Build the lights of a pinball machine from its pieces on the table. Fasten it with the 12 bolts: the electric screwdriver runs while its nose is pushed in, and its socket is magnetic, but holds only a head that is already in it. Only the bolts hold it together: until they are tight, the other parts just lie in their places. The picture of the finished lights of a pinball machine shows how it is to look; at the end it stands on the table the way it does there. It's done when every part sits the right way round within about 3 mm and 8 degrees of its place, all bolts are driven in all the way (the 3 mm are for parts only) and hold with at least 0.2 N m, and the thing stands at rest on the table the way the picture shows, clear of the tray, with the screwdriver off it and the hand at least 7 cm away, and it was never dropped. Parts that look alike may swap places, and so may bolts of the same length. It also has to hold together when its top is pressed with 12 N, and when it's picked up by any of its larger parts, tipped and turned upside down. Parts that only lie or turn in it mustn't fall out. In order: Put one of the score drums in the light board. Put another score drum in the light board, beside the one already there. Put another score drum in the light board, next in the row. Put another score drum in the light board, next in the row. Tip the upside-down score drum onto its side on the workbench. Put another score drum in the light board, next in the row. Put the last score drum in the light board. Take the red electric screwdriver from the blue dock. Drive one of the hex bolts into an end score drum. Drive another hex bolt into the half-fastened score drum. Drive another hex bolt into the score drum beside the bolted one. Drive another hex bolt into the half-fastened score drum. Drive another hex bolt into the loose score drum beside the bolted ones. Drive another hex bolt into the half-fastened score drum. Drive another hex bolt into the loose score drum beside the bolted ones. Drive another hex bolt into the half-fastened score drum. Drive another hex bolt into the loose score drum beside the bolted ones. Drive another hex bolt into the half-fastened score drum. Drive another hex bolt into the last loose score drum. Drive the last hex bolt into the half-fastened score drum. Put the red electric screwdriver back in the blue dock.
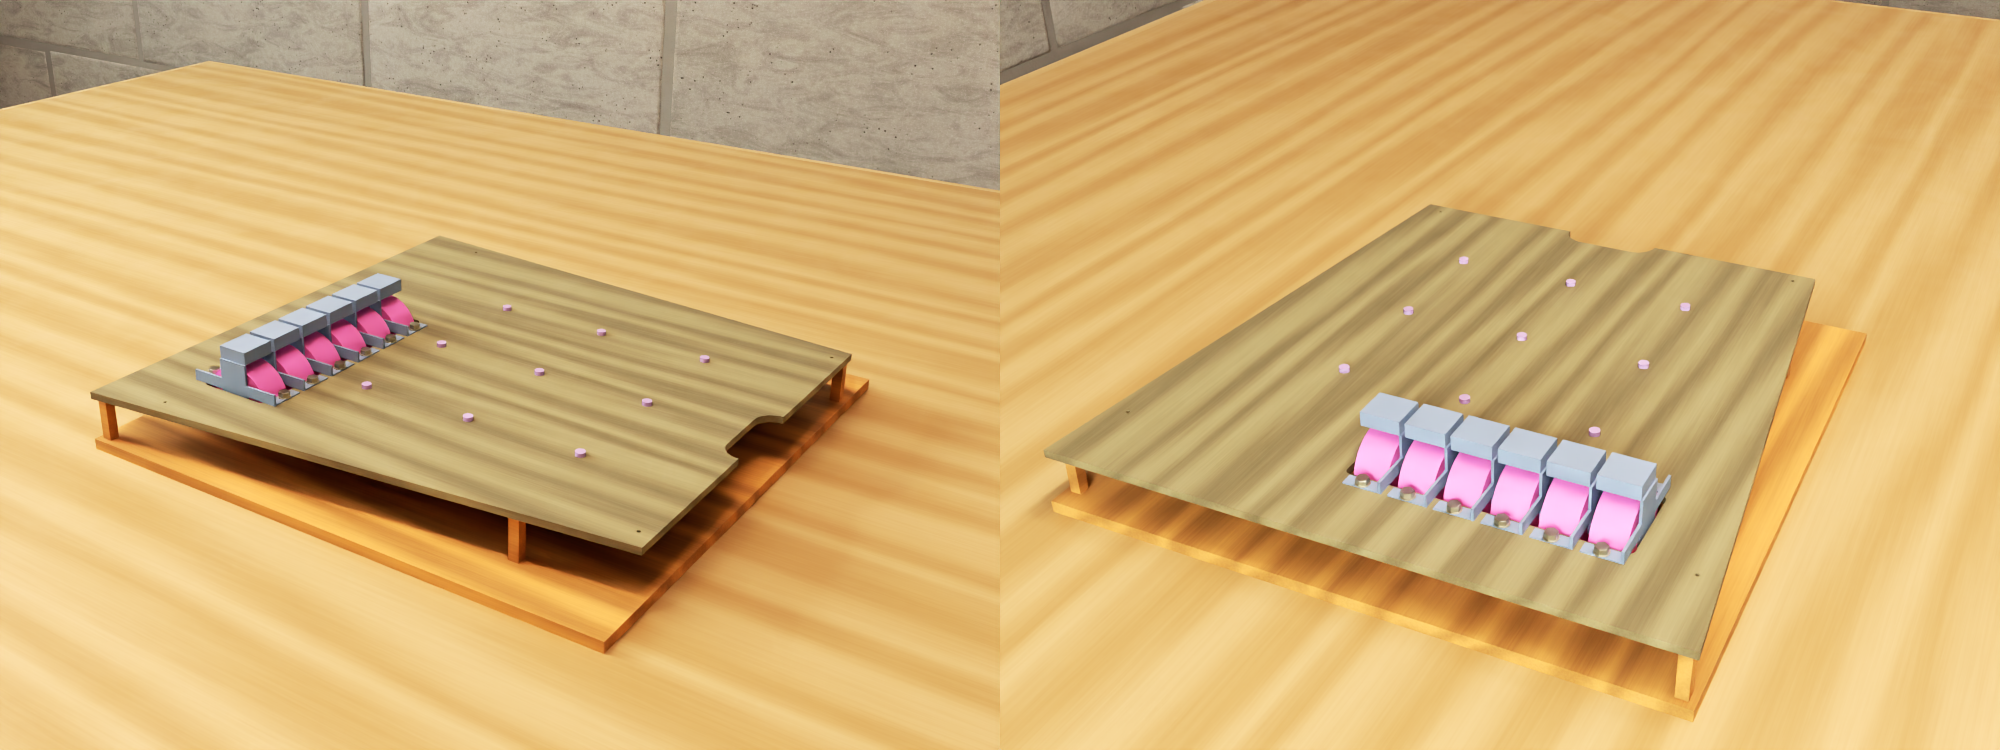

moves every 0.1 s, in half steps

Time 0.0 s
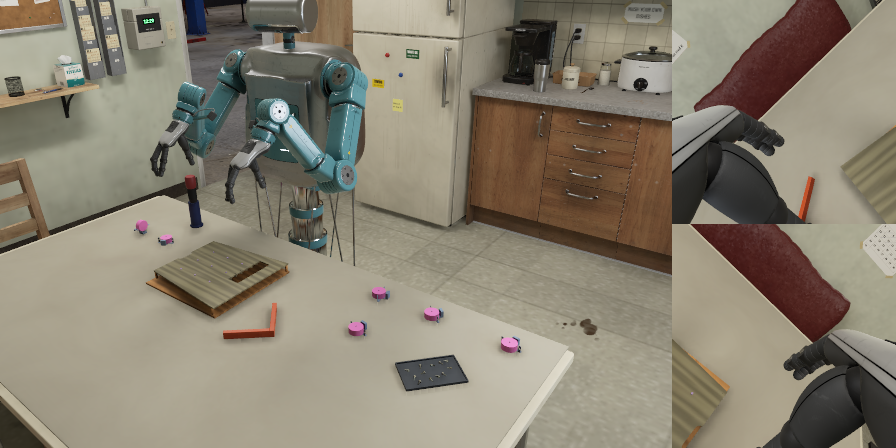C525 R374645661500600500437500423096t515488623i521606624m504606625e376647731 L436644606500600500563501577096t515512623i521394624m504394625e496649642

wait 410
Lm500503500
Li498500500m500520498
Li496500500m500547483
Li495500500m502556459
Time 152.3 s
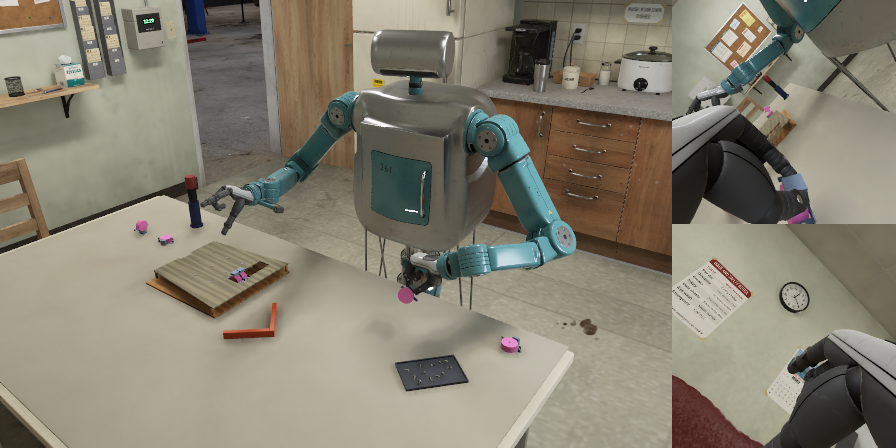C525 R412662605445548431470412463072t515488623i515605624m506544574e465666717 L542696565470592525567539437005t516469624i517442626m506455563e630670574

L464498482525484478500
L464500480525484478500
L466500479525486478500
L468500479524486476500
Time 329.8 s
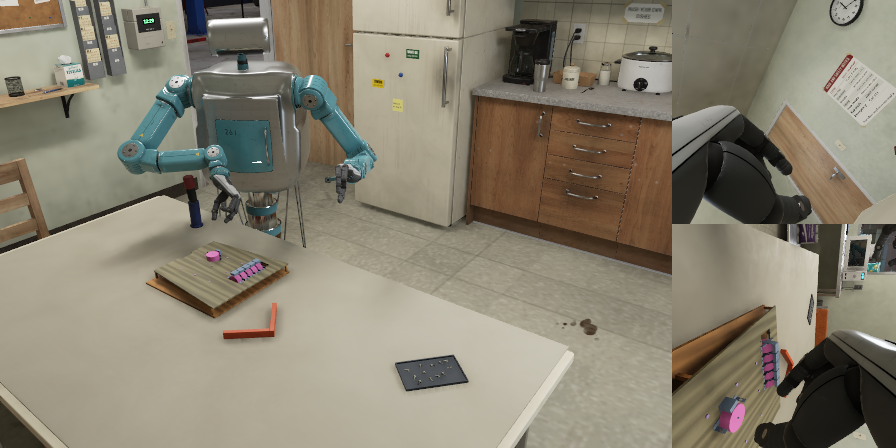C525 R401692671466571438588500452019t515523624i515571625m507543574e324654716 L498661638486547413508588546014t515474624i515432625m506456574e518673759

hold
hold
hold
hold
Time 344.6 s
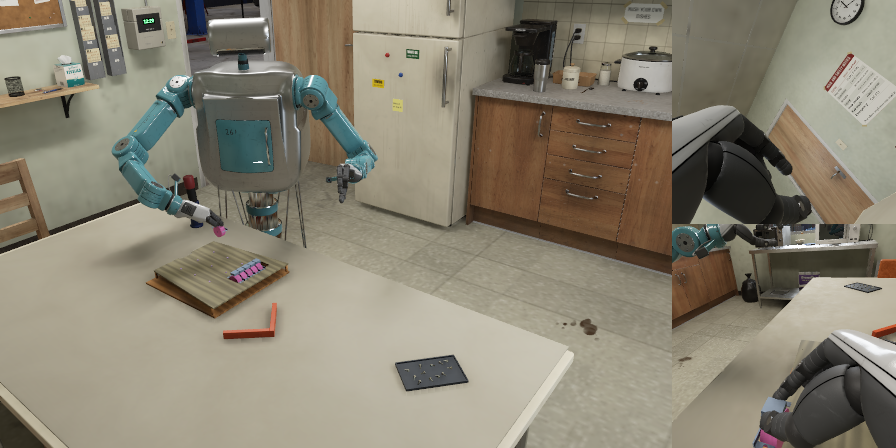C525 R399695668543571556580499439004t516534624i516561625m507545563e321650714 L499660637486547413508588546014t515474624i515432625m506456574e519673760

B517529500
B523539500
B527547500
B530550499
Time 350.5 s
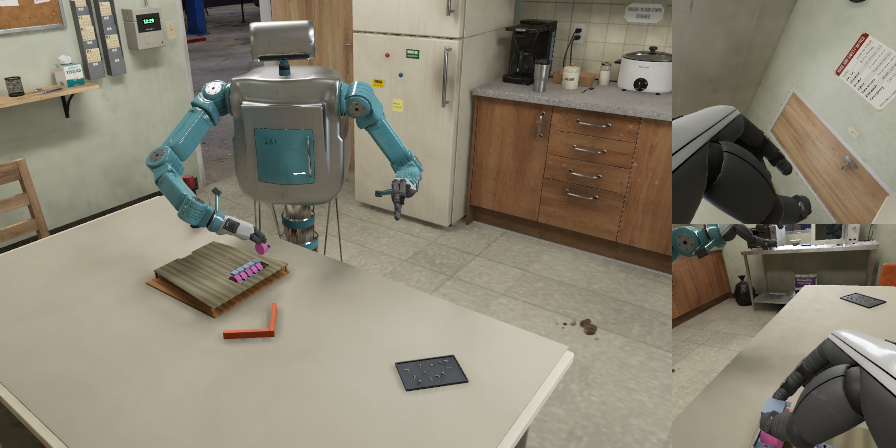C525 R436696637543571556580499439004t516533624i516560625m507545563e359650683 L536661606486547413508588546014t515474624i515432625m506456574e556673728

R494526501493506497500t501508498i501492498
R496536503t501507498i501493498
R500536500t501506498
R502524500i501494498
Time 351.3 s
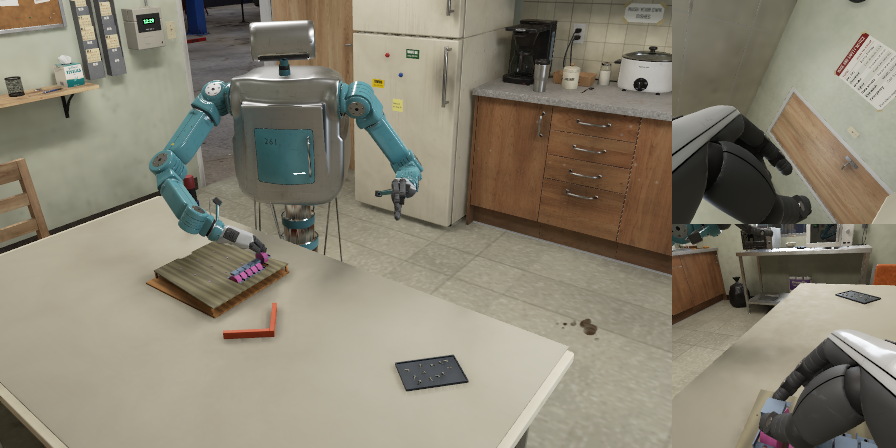C525 R436704637546572553578497437005t516532624i516561625m507545564e360654686 L536661606486547413508588546014t515474624i515432625m506456574e556673728

hold
hold
Ri500495498m499500501
hold
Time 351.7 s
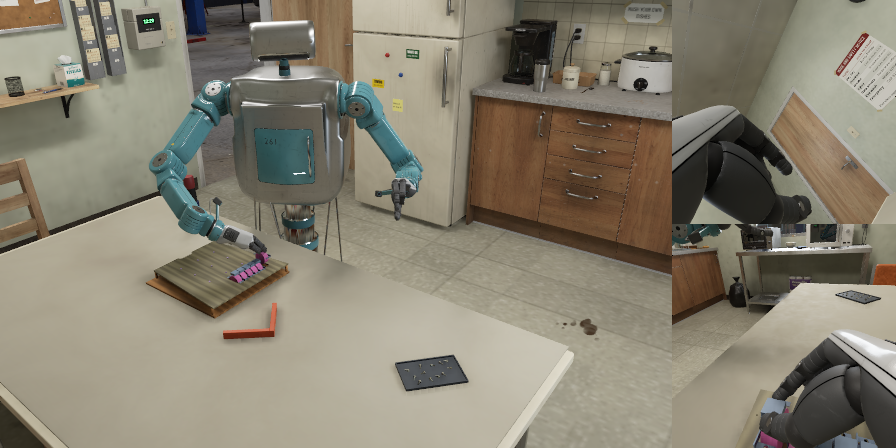C525 R436704637546572553578497437005t516533624i516561626m507545565e360654686 L536661606486547413508588546014t515474624i515432625m506456574e556673728

Rt501505499
hold
hold
hold
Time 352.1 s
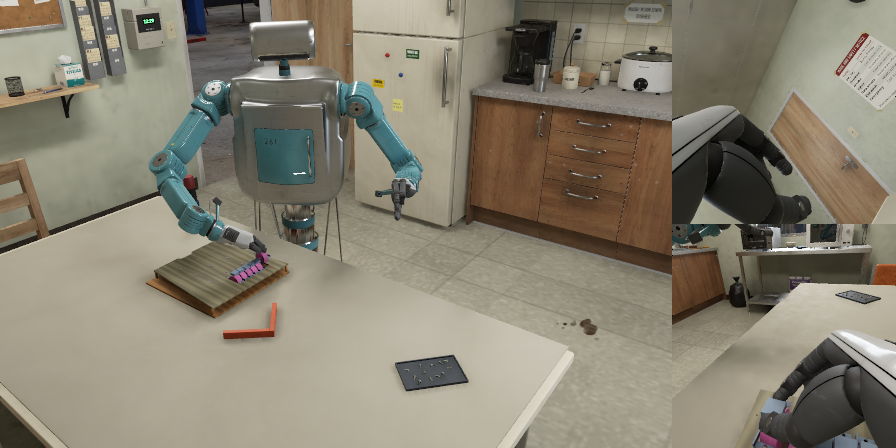C525 R436704637546572553578497437005t516532624i515561625m506545566e360654686 L536661606486547413508588546014t515474624i515432625m506456574e556673728

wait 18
R498502500
R498508498
R498512498
R500512498t500505499
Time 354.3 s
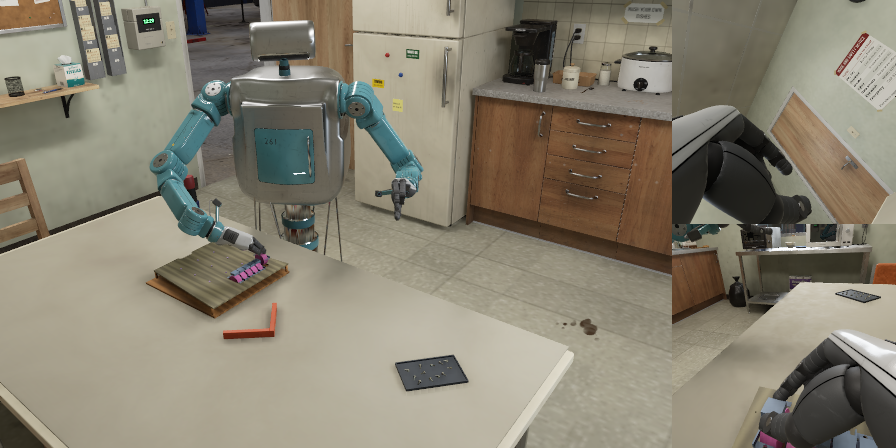C525 R435705637546572553578497437005t516532624i515561625m506545566e361655686 L536661606486547413508588546014t515474624i515432625m506456574e556673728

R500510498
R498510498498500498500
R498512498
R500510498t500506498
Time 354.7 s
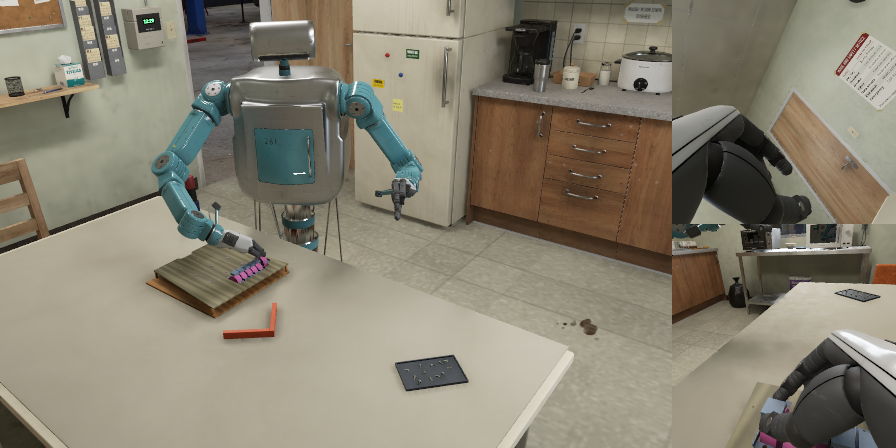C525 R435708637546572552578496437005t516532625i515561625m506545566e362656686 L536661606486547413508588546014t515474624i515432625m506456574e556673728

R500506498
R500504500
R500504500
Rt500503499
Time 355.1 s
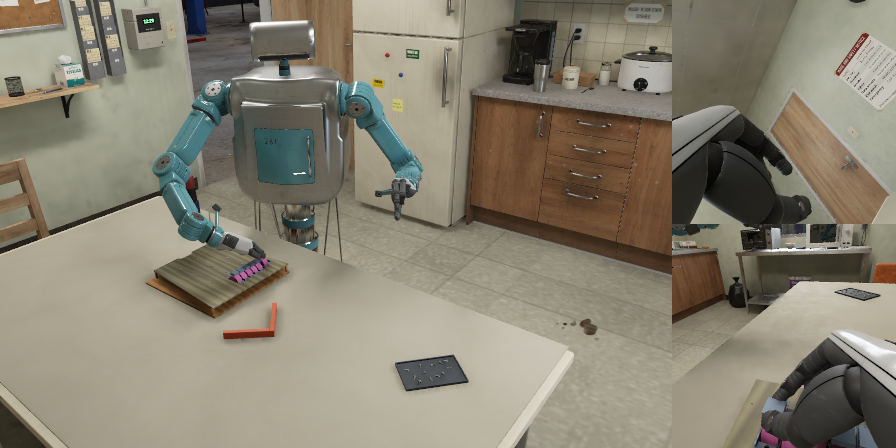C525 R435709637546572552578496437001t515535623i516559624m506545566e363657686 L536661606486547413508588546014t515474624i515432625m507456574e556673728

R500504498
R500506500
R500508500
R500508500
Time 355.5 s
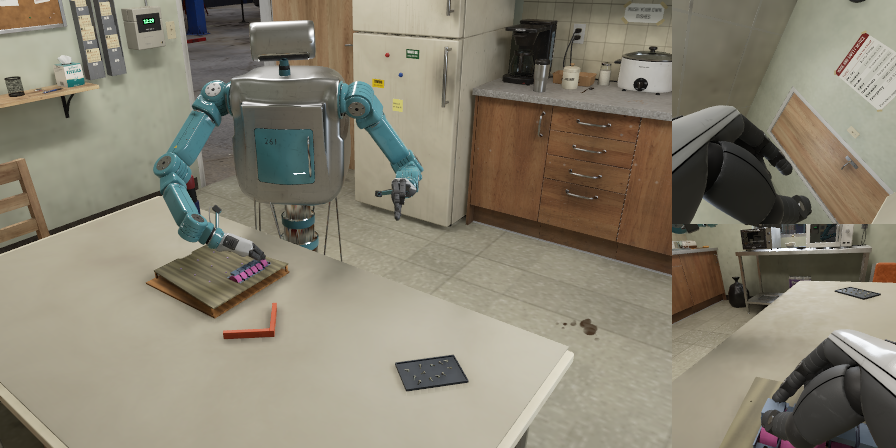C525 R435710636546572552578496437001t515536623i516558624m506545566e363657686 L536661606486547413508588546014t515474624i515432625m507456574e556673728

hold
hold
hold
hold
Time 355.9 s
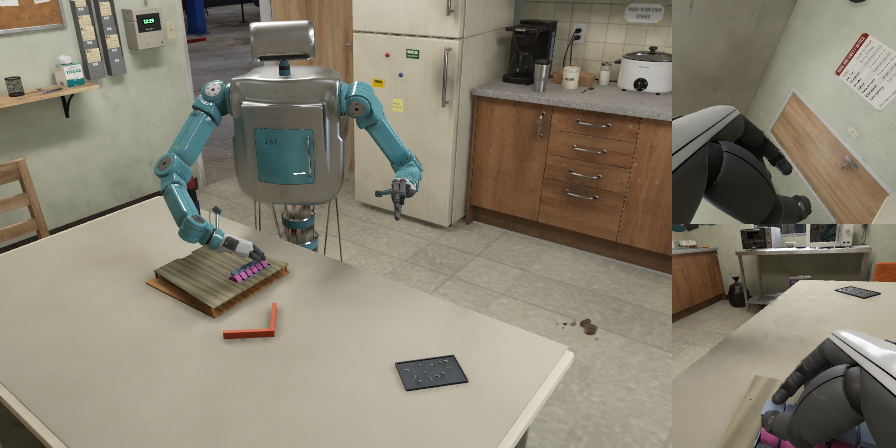C525 R435710636546572552578495437001t515535623i516558624m506545566e364657686 L536661606486547413508588546014t515474624i515432625m507456574e556673728

hold
hold
hold
hold
Rt500502500
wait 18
R500500500502498500500
R502502502504498499500
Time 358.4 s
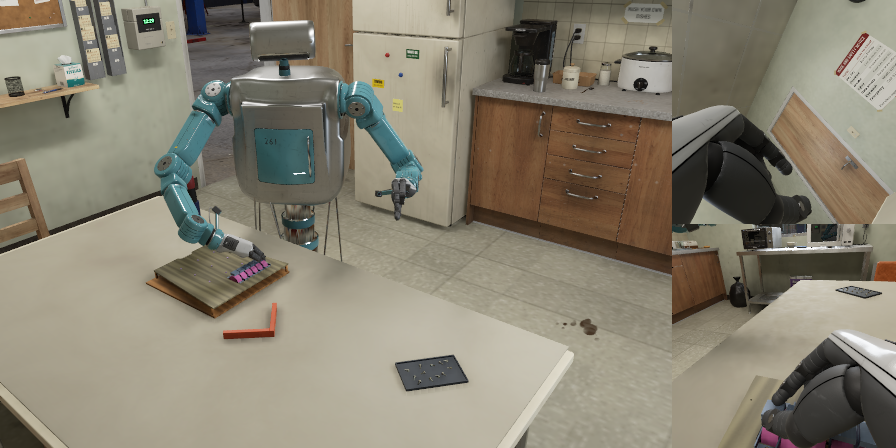C525 R435710636546571553578496438000t515536624i516558624m506545566e364657686 L536661606486547413508588546014t515474624i515432625m507456574e556673728

R502504502506500497500
R502506502
R502508502
hold
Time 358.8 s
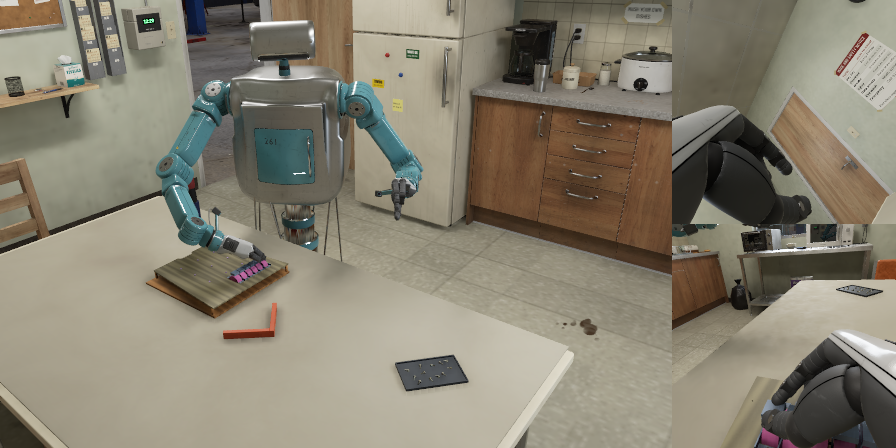C525 R436711637547569554578496438000t515536624i516557624m506545566e365658685 L536661606486547413508588546014t515474624i515432625m507456574e556673728

R500500500
hold
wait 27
R500500502
R500498502
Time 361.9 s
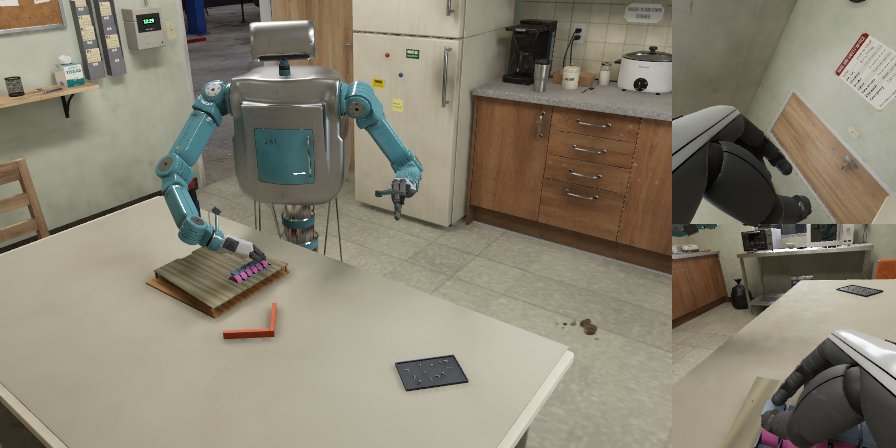C525 R435710637547570554578496438001t515536624i516557624m506545566e365657685 L536661606486547413508588546014t515474624i515432625m507456574e556673728

Rt500501500i500499500
Rt501500500i500499500
Rt500499500i500501500
Rt500498500i500502500
Rt500497500i500503500
Rt500496500i500504500
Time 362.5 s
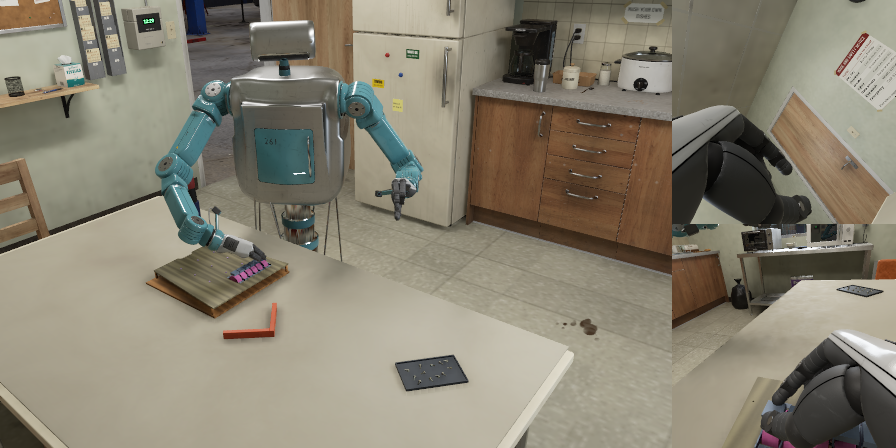C525 R435710637547570555578496438003t515534624i516559624m506545566e365657686 L536661606486547413508588546014t515474624i515432625m507456574e556673728

Rt500493500i499507500m500499503
Ri499507501m500499505
Rt500495500m500500506
Rm500500505
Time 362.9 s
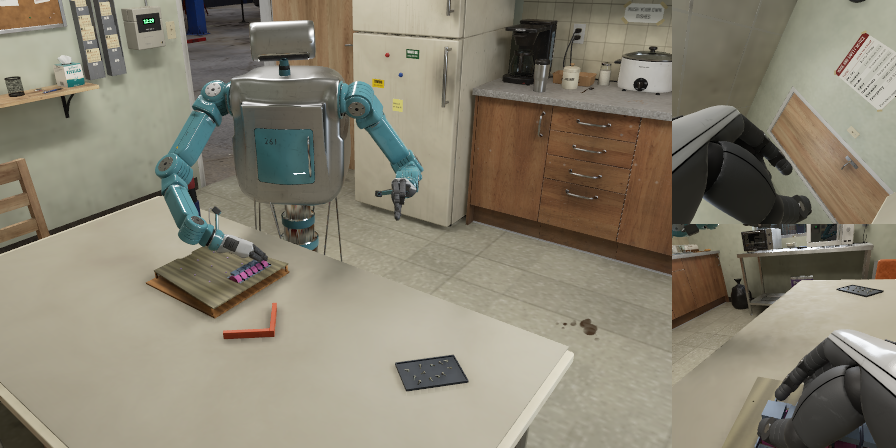C525 R435710637547570555578496438013t515527624i515566625m506544570e365657686 L536661606486547413508588546014t515474624i515432625m507456574e556673728

hold
Ri500501500
Rm500500501
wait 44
R497492496
